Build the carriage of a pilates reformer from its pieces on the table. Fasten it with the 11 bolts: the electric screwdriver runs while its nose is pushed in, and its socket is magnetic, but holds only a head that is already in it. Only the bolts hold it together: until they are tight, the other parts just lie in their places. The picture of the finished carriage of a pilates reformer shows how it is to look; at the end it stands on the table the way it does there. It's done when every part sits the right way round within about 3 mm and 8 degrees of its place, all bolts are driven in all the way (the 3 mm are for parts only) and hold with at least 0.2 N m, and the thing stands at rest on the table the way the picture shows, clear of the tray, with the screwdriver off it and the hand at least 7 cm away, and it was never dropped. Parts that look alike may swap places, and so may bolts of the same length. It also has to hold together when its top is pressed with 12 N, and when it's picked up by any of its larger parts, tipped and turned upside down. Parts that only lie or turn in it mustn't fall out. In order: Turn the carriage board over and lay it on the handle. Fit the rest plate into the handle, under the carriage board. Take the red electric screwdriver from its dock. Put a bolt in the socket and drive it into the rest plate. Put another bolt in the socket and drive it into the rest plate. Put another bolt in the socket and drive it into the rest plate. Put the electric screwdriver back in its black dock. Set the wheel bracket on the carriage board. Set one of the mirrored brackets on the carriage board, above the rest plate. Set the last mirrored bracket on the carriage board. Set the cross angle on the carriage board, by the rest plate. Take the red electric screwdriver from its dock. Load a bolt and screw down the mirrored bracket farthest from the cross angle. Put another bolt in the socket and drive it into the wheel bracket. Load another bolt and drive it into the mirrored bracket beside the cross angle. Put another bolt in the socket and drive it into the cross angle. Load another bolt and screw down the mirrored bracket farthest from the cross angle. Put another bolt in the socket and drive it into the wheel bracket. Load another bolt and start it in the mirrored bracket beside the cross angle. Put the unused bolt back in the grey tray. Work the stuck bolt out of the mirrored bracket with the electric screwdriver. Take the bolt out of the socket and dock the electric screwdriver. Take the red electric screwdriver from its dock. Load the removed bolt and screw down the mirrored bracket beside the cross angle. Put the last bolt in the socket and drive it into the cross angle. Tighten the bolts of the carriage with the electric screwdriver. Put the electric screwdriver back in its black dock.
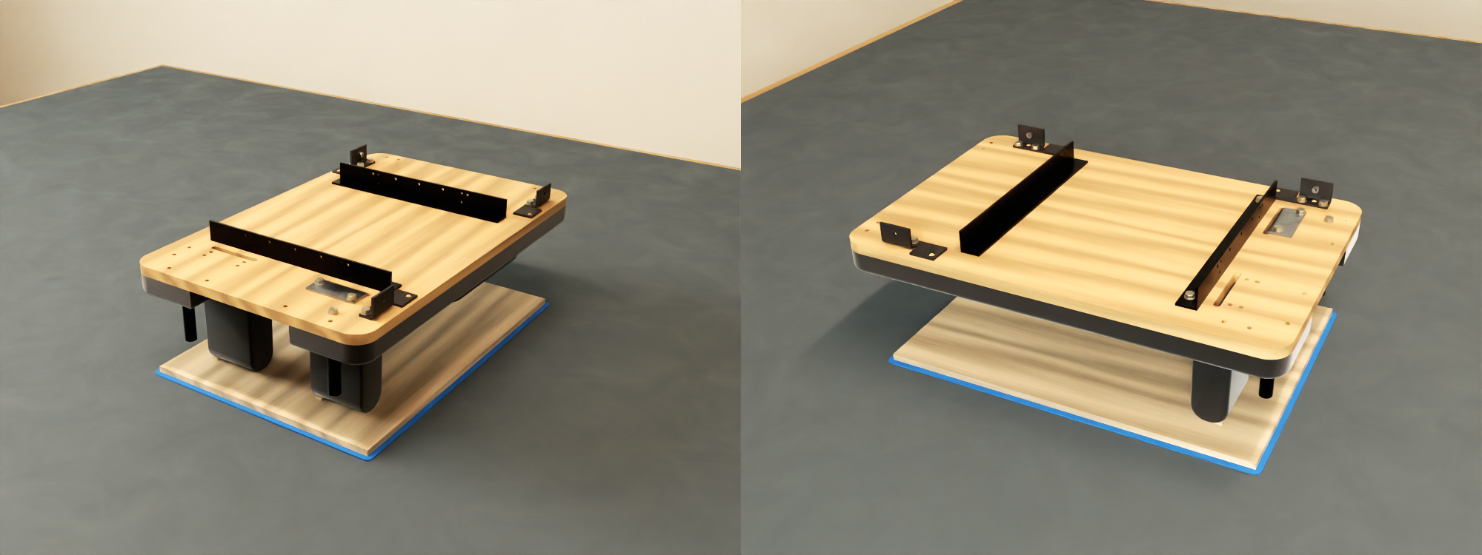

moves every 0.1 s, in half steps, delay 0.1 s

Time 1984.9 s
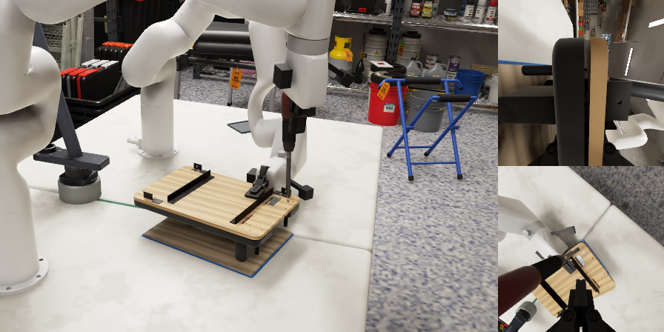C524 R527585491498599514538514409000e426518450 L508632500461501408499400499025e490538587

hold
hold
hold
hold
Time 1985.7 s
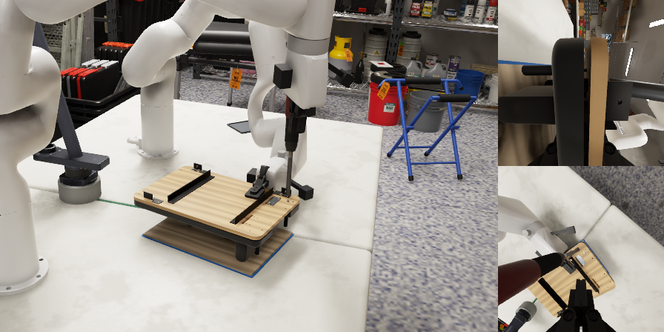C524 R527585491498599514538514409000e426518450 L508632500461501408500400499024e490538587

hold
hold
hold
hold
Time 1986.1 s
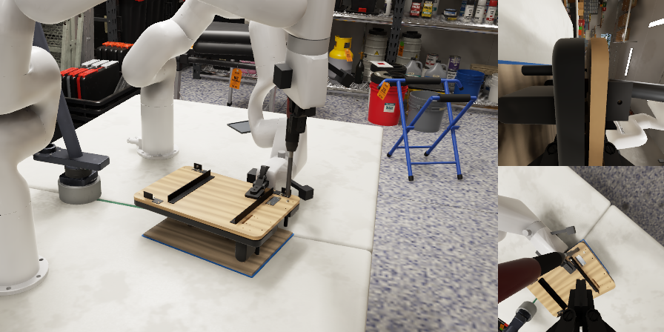C524 R527585491498599514538514409000e426518450 L508632500461501408500400499025e490538587

hold
hold
hold
hold
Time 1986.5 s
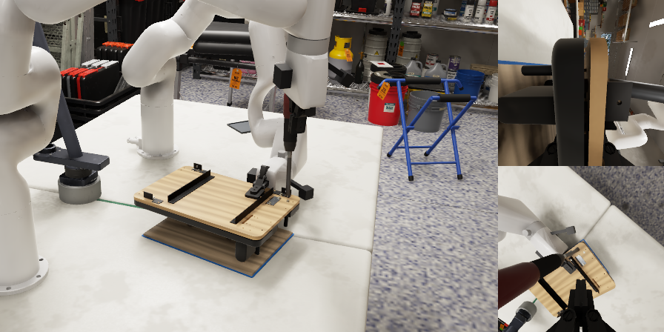C524 R527585491498599514538514409000e426518450 L508632500461502408499400499025e490538587

hold
hold
hold
hold
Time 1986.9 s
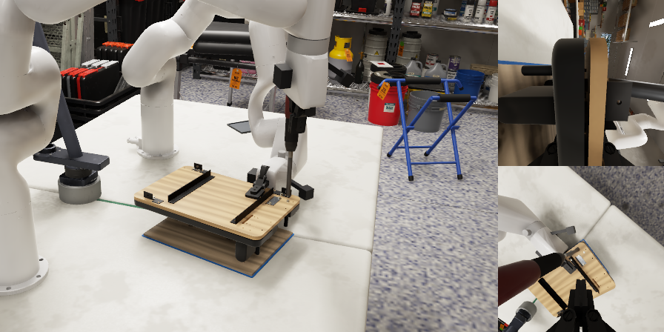C524 R527585491498599514538514409000e426518450 L508632500461501408499400499024e490538587

hold
hold
hold
hold
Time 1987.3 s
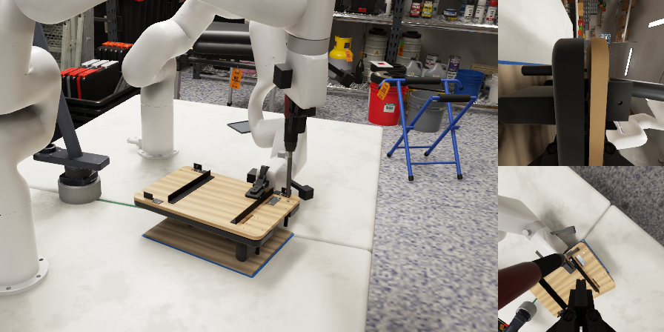C524 R527585491498599514538514409000e426518450 L508632500461501408500400499025e490538587

hold
hold
hold
hold
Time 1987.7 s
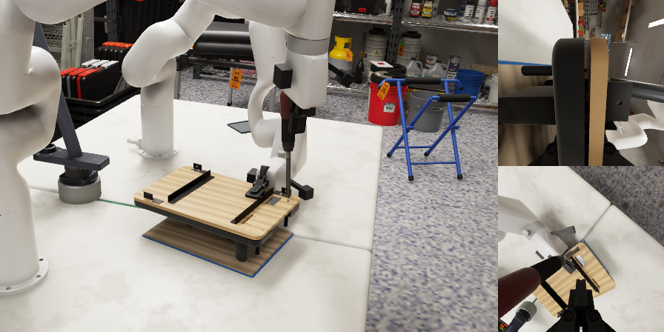C524 R527585491498599514538514409000e426518450 L508632500462501408500400499025e490538587

hold
hold
hold
hold
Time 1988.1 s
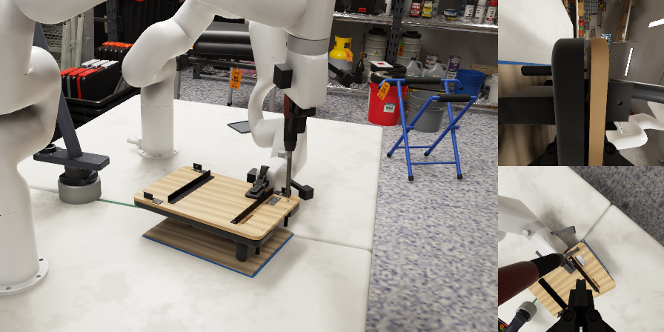C524 R527585491498599514538514409000e426518450 L508632500461501408500400499025e490538587

R500498500
R500488500
R500472500
R500450500
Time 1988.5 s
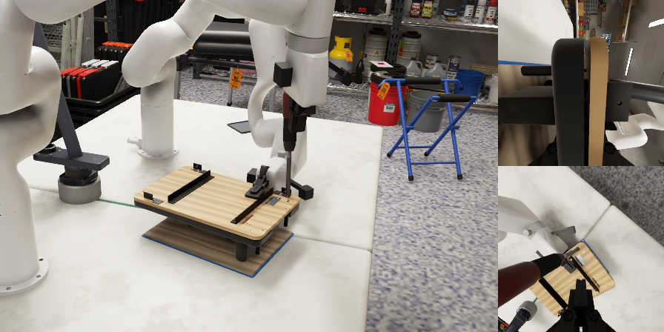C524 R527582490498599514538514409000e426518450 L508632500461501408499400499025e490538587

R497438501500502500540
R496438502501508498540
R495450509499520497540
R491468525498542492540
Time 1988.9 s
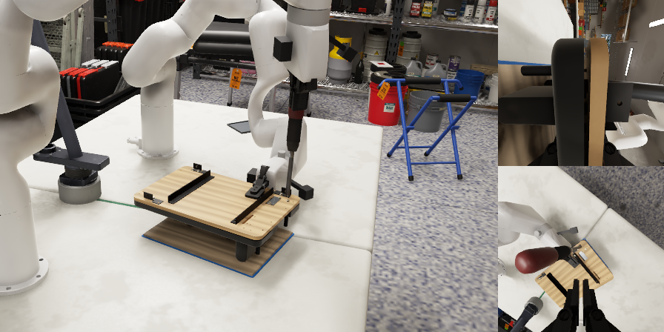C524 R526570491501599514532513406014e424517451 L508632500461501408500400499025e490538587

R485484542495562485540
R481498554492578482540
R477506556490588481540
R476510558487590483540
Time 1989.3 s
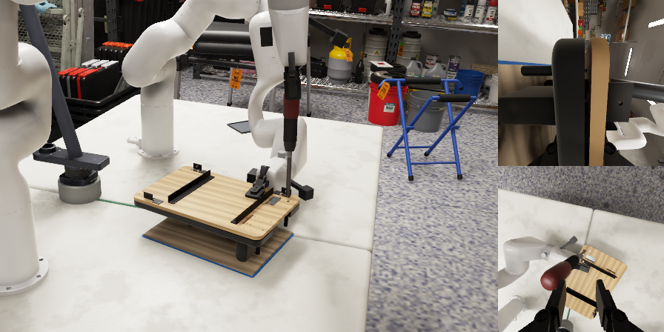C524 R521568503519598502473507404054e414514456 L508632500461501408499400499024e490538587

R475510560483590486539
R475510560482588487500
R477508553481582489500
R481506542482566495500
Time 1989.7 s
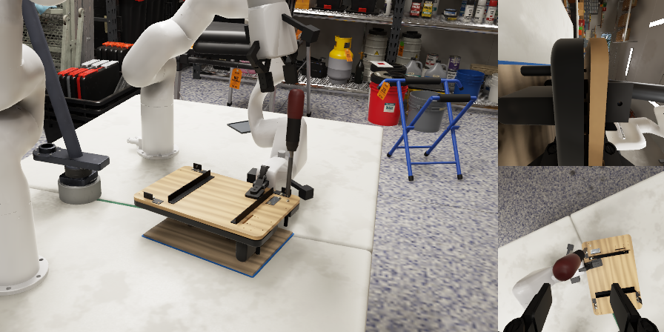C524 R516570514522596480426502432085e420516461 L508632500461501408499400499025e490538587

R488504530488544498500
R497502514492524498500
hold
R500502500
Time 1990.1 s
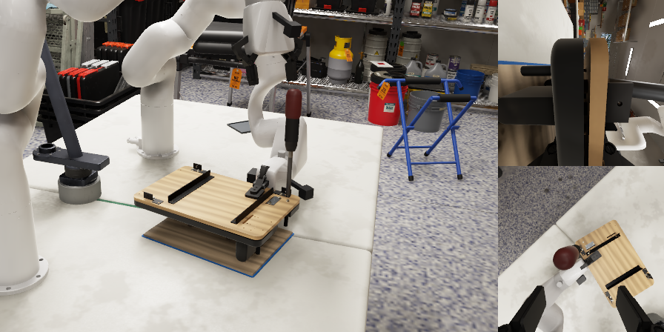C524 R515570518518594470414500450089e426519465 L508632500461502408499400499024e490538587

hold
hold
hold
hold
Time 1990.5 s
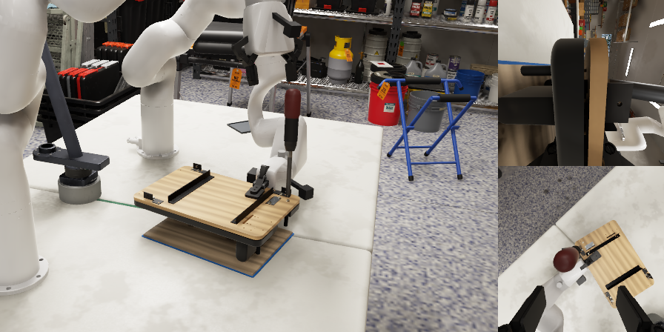C524 R514570518518594470414500449089e426519465 L508632500461502408499400498025e490538587

hold
hold
hold
hold
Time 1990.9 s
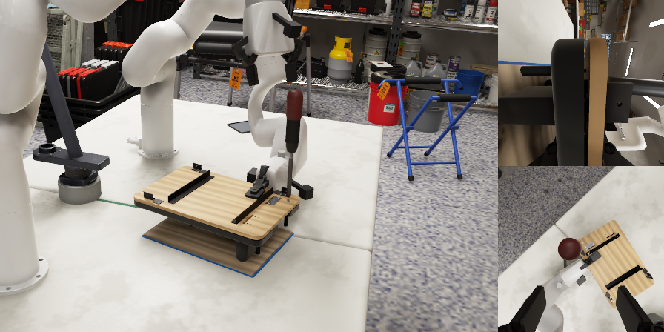C524 R514570518518594470414500449089e426519465 L508632500461501408499400499025e490538587

R503500499501500503500
R511498497501500505500
R522498494503502511500
R535496490504502516500
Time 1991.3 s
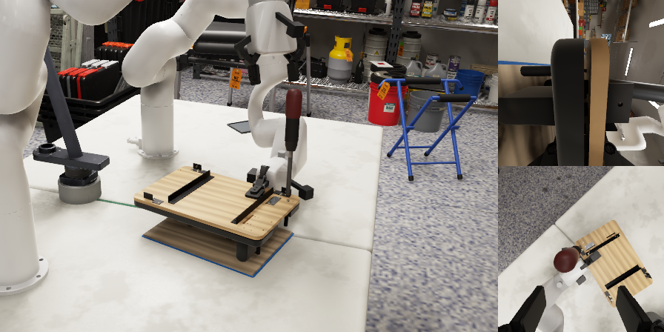C524 R518570518512595471414496450089e430521466 L508632500461501408499400499025e490538587

R545496486506502522500
R538506485504502521500
R530518487503502515500
R519534488501502510500
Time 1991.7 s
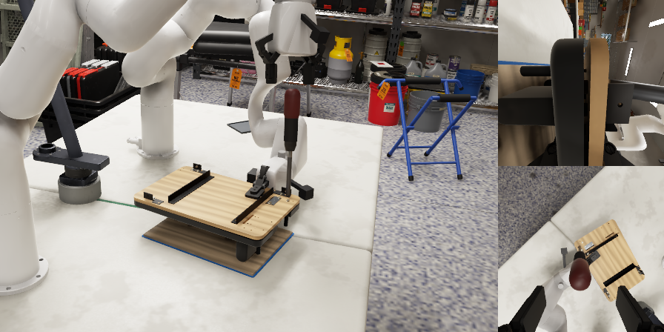C524 R525571515500597474414487451089e442531471 L508632500461501408499400499025e490538587

R506544485
R501550487e494486471
R501548487
R500540488
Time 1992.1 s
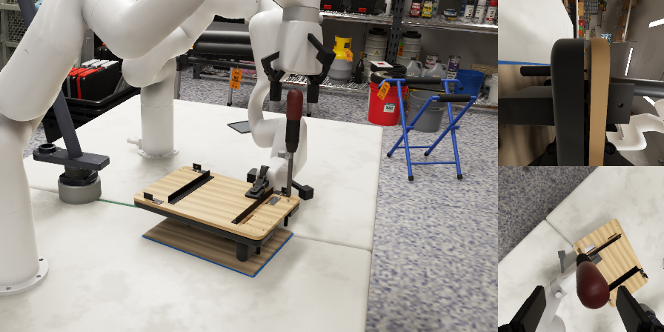C524 R526581512498597474414485451089e443530466 L508632500461501408499400499024e490538587

R498530492
R499516495
hold
hold
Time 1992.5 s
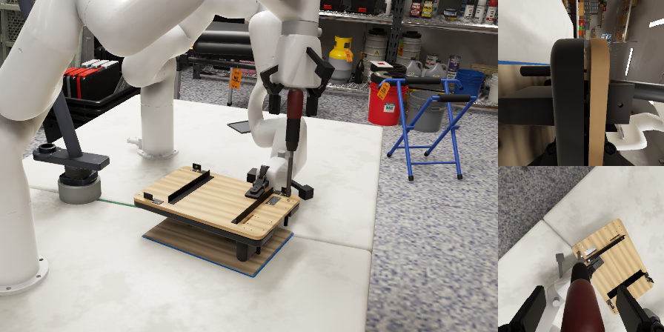C524 R526585511498597474414485451089e442529465 L508632500461501408499400499025e490538587

R500500500500500500460
R500500500500500500460
R500500500500500500460
R502500501500500500460
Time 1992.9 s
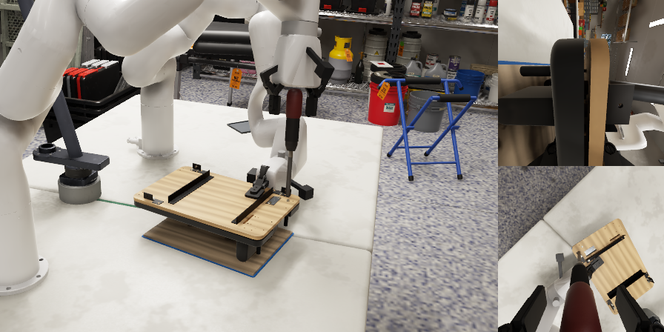C524 R526585511498597474414485451079e442529465 L508632500461501408499400499025e490538587

R502500501500500500460
R500500500500500500460
R500500500500500500460
R500500500500500500460
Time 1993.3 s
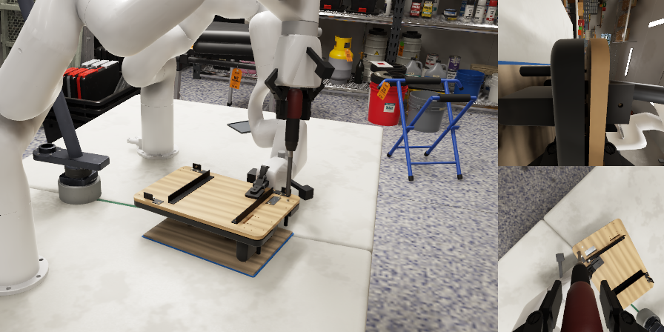C524 R526585511498597474414485451042e442529465 L508632500461501408499400499025e490538587

R500500500500500500460
R500500500500500500465
hold
hold
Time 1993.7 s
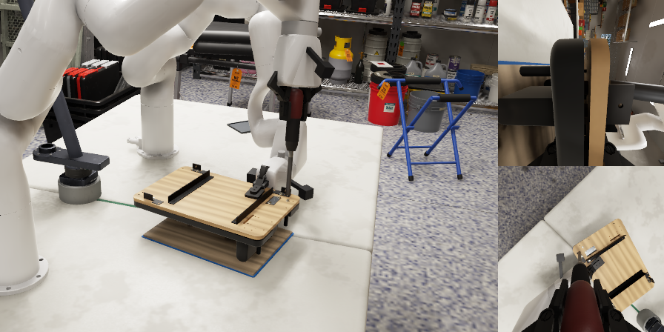C524 R526585511499596474414486451034e442529465 L508632500461502408499400499025e490538587

hold
hold
hold
hold
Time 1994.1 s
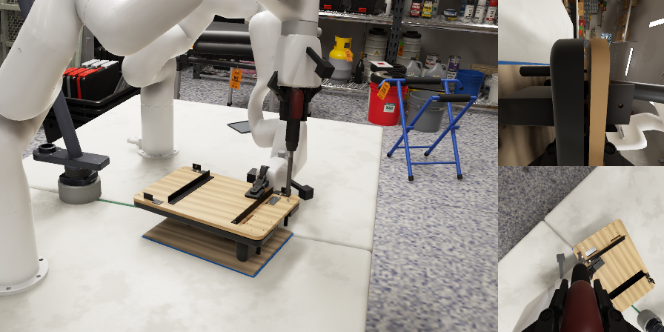C524 R526585511499596473414486451034e442529465 L508632500461501408499400499025e490538587

hold
hold
hold
hold
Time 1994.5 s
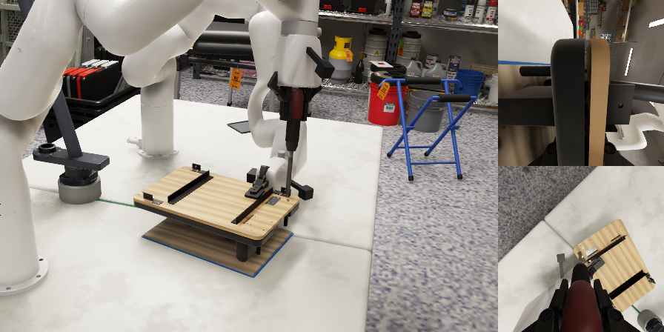C524 R526585511500596473414486451034e441529465 L508632500461501408499400499024e490538587

hold
hold
hold
hold
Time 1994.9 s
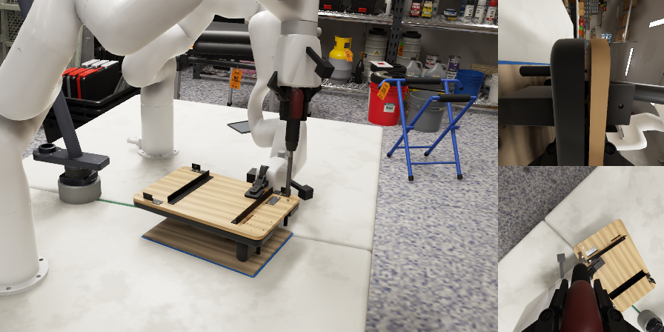C524 R526585511499596473414486451034e442529465 L508632500461501408499400499024e490538587

hold
hold
hold
hold
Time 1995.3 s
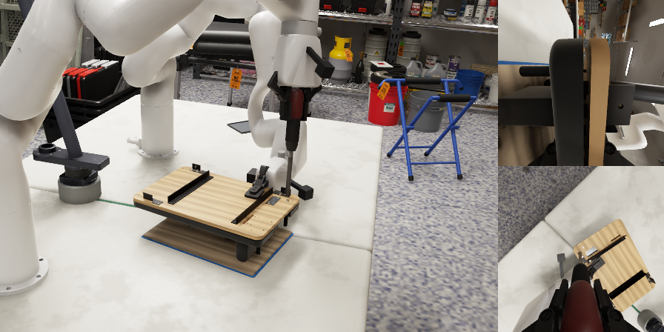C524 R526585511499596474414486451034e442529465 L508632500461501408499400499025e490538587

hold
hold
hold
hold
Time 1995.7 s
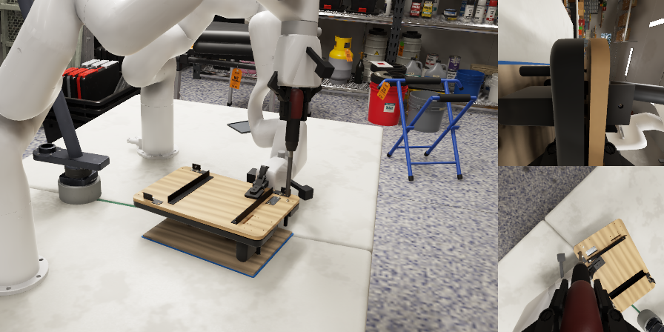C524 R526585511500597474414487451034e441528464 L508632500461501408499400499025e490538587

hold
hold
hold
hold
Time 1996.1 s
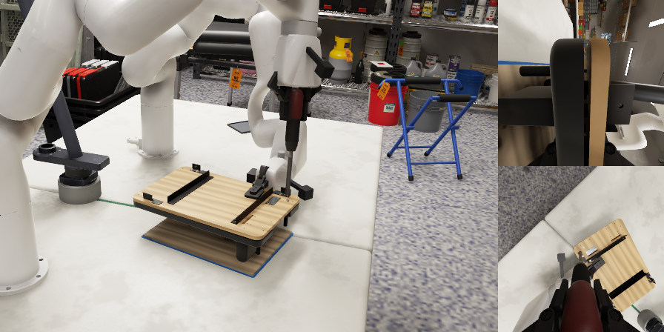C524 R526585511499596474414486451034e442529465 L508632500461501408499400499025e490538587

hold
hold
hold
hold
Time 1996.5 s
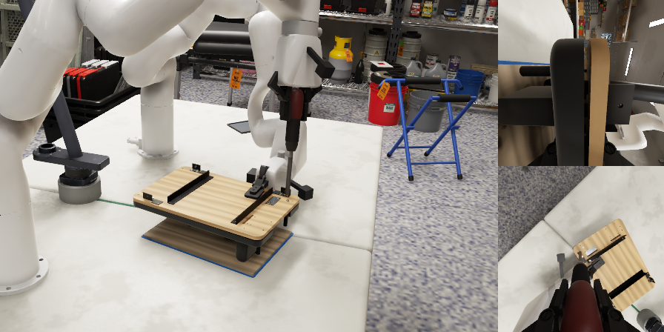C524 R526585511499597474414486451034e442529465 L508632500461501408499400499025e490538587

hold
R498500499
hold
hold
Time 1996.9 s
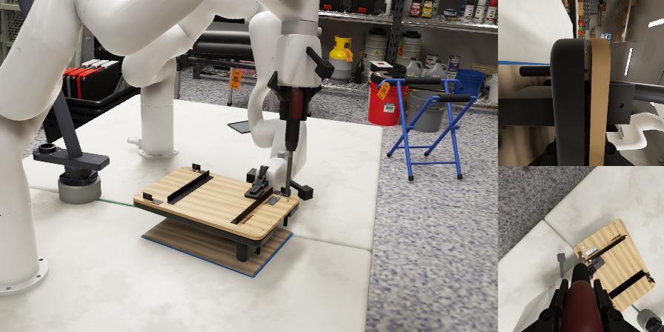C524 R526585511499597474414486451034e441529465 L508632500461501408499400499024e490538587

hold
hold
hold
hold
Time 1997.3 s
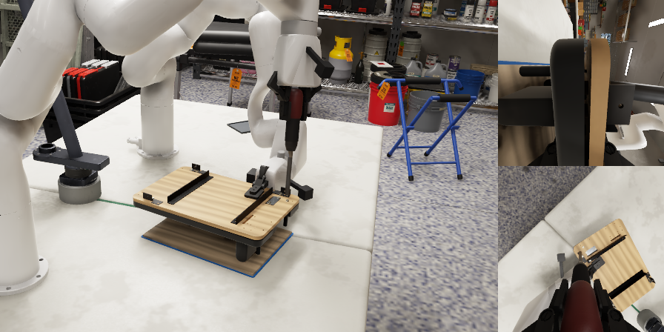C524 R526585511499597474414486451034e441529465 L508632500461501408499400499025e490538587

hold
hold
hold
hold
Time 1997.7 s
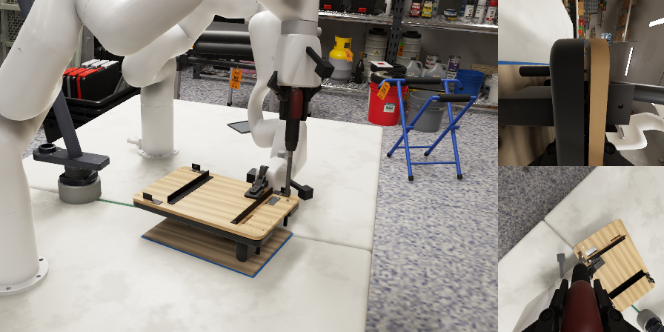C524 R526585511499597474414486451034e441529465 L507632500461502408499400499025e490538587

hold
hold
hold
hold
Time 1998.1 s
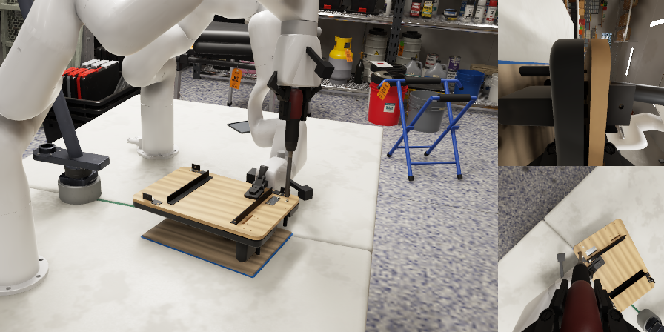C524 R526585511499596474414486451034e441529465 L507632500461502408499400498025e490538587

hold
hold
hold
hold
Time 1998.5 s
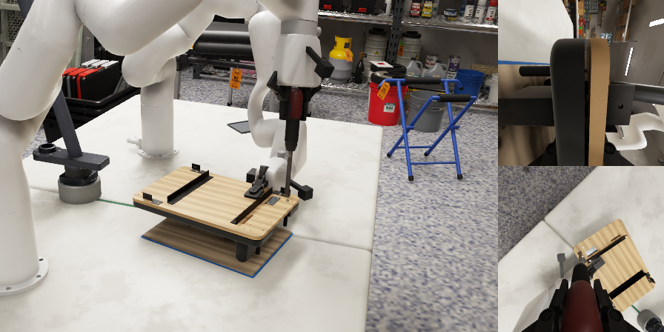C524 R526585511500597474414486451034e441529465 L507632500461501408499400499024e490538587

hold
hold
hold
hold
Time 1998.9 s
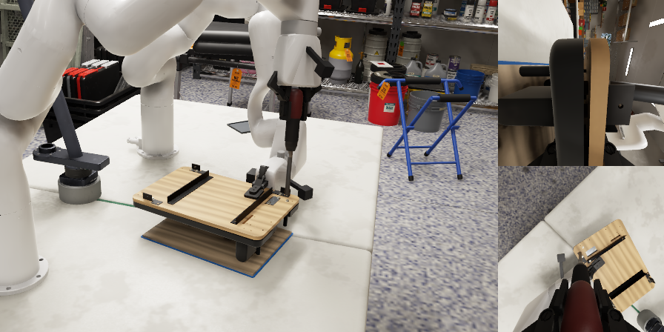C524 R526584511500596474414487451034e441528465 L507632500461501408500400499025e490538587

hold
hold
hold
hold
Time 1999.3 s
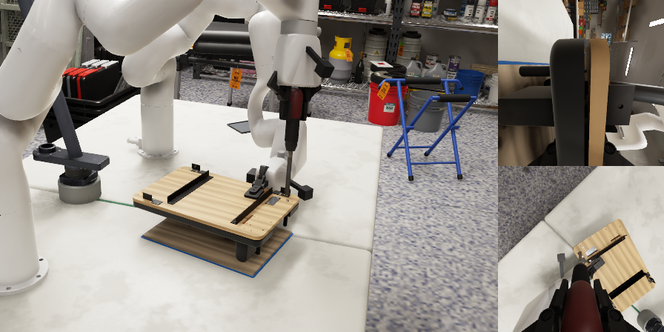C524 R526585511499596473414486451034e441529465 L507632500461501408500400499024e490538587

R500502500
hold
hold
hold
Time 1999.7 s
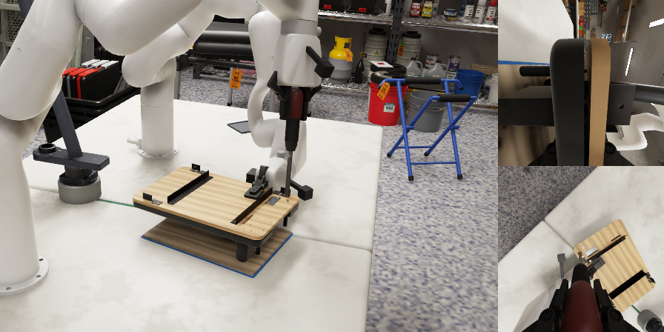C524 R526585511499596474414486451033e441529465 L507632500461501408500400499025e490538587

hold
hold
R498502499
hold
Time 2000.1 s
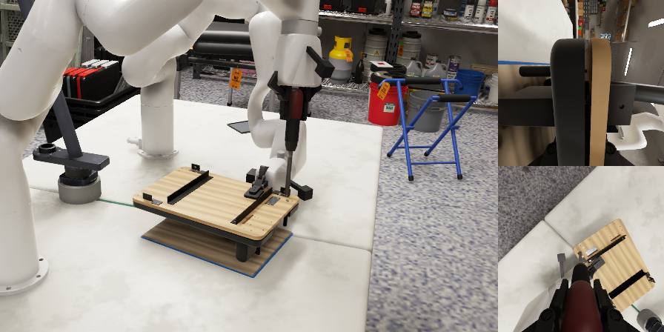C524 R526584511499597474414486451033e442529465 L507632500461501408500400499025e490538587

hold
hold
hold
hold
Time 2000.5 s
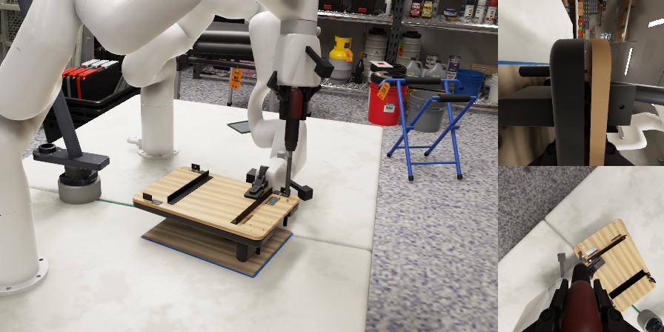C524 R526584511499597474414486451033e441529465 L507632500461501408500400499025e490538587

hold
hold
hold
hold
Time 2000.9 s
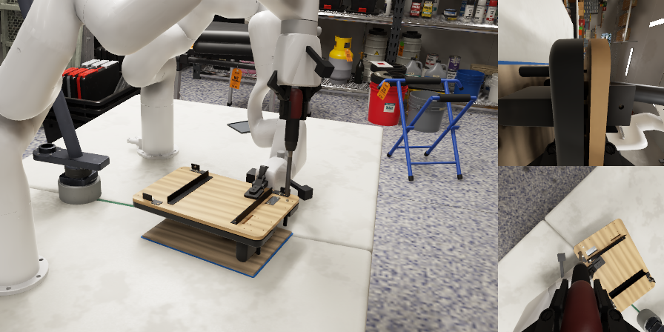C524 R526584511499597474414486451033e442529465 L507632500461502408499400498025e490538587

hold
hold
hold
R499502497501500503500
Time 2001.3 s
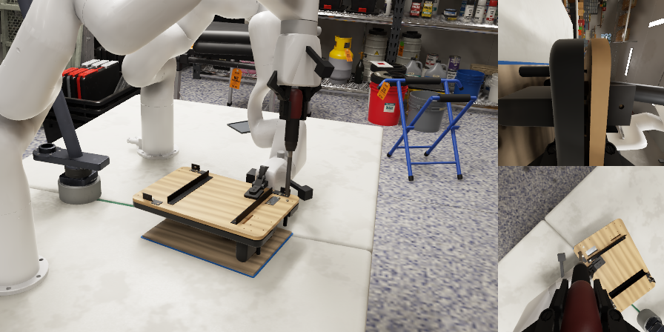C524 R526584511499597474414486451033e441529465 L507632500461501408499400499024e490538587

R499500495503500502500
R501500487509500500500
R500500484510500499500
R499500481512502500500
